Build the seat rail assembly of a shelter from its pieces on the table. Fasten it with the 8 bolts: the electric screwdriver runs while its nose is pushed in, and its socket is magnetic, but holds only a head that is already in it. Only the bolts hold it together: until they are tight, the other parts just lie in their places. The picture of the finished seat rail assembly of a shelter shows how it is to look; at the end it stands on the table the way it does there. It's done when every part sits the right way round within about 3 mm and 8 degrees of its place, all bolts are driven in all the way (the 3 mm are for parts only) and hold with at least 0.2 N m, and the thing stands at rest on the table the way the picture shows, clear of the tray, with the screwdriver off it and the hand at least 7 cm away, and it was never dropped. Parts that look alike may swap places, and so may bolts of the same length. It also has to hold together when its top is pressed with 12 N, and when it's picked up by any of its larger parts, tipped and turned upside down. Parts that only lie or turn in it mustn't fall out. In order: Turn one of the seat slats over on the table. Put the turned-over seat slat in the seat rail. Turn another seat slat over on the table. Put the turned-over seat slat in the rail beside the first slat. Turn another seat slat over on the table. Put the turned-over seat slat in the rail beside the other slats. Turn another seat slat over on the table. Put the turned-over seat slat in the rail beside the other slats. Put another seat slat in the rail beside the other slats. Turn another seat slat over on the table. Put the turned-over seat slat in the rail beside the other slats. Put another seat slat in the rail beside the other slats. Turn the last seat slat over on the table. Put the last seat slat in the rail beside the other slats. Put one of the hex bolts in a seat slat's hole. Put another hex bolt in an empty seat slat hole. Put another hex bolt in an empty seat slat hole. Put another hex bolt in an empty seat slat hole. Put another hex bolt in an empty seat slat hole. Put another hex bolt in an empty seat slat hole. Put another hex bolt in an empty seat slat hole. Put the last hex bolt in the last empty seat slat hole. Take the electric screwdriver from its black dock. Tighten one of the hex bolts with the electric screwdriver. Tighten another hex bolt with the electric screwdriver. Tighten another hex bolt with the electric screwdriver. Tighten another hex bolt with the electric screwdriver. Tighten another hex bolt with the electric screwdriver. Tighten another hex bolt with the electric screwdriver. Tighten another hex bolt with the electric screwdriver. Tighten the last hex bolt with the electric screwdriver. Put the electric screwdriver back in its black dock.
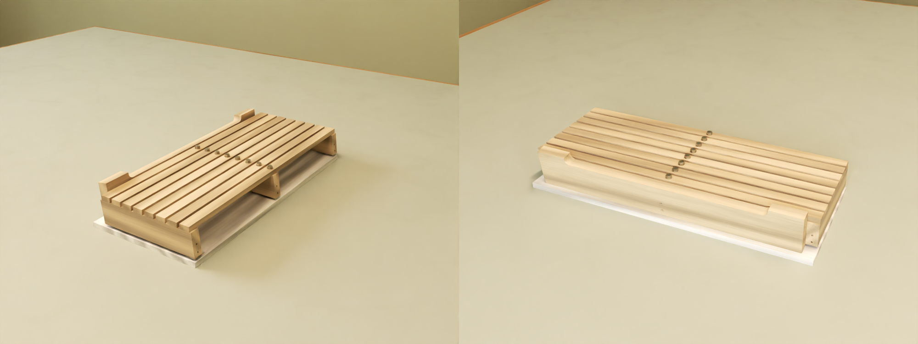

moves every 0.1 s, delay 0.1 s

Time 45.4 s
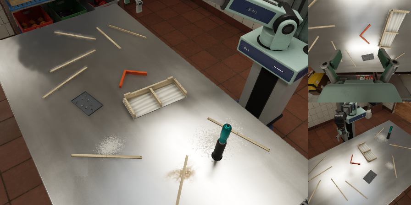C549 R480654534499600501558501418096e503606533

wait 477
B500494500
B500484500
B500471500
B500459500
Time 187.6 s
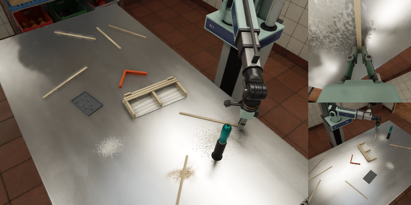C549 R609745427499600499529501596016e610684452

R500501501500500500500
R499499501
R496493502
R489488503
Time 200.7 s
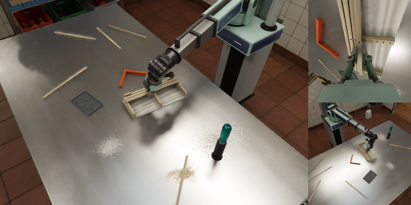C549 R499733471482593532544537418011e526678472

R499505500
R499504500
R500504500
hold
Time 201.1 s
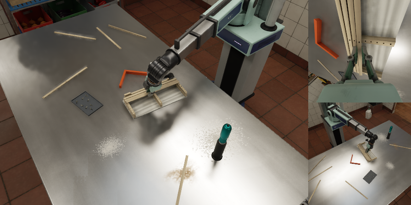C549 R499735471482593532544537418011e525679472

hold
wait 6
R500500500500500500514
R500500500500500500506
hold
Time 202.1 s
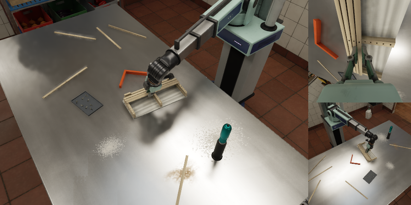C549 R499735471482593532544537418013e525680472

hold
R500499500
R500497500
R500494500500500500505
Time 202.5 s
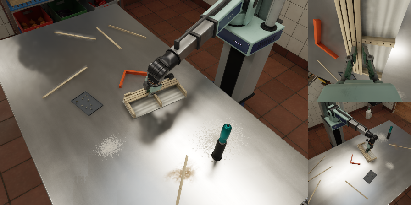C549 R499735471482593532544537418017e525679472

R500492500
R500492500
hold
hold
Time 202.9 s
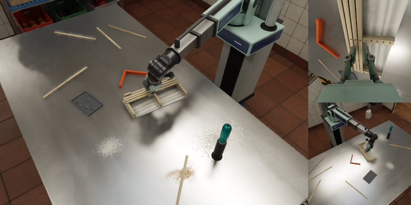C549 R499733471482593532544536418022e526678472

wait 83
R499498500
R498491501
R494484503
R482483512499498499500
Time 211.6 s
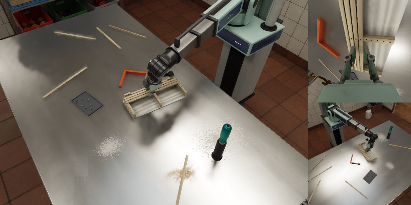C549 R499731471482593532544537418022e525675472

R467488521497495498504
R454496530495493497500
R447501534494493497500
R443503537495493497500
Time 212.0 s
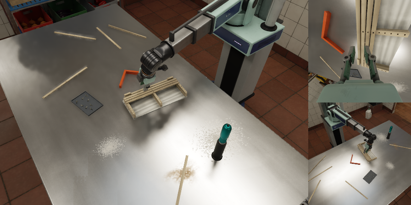C549 R490727477483594529549533419026e517672479

R442503538495493497500
R441505539495493497500
R442507540495492497500
R443508540495492497503
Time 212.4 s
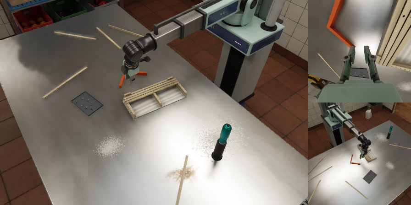C549 R470728489485597521556526422026e499672493

R444507539495492497500
R443507539495493496500
R442508538495493496500
R442508537495493496496
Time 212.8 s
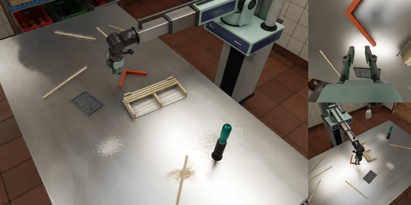C549 R451731503488598514564519426029e480674507

R443507536495493496497
R444507536495493496500
R444507536496493496500
R446507536496493496500
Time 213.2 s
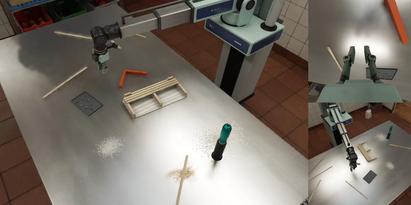C549 R429734517493599507572510431026e454676524

R449507535496493496500
R455506532496494496500
R462505528497495497500
R471504521498496498500
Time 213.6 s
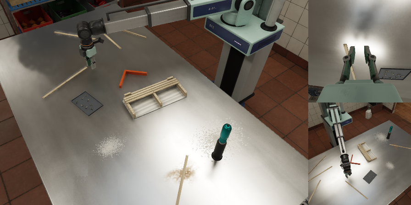C549 R414736527497600502577504436026e439677533

R479503516499497499500
R488502509
hold
hold
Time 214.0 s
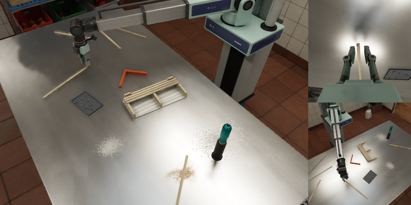C549 R405737533499600500580501440026e430678539

hold
hold
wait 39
R500501500500500500503
R500506499
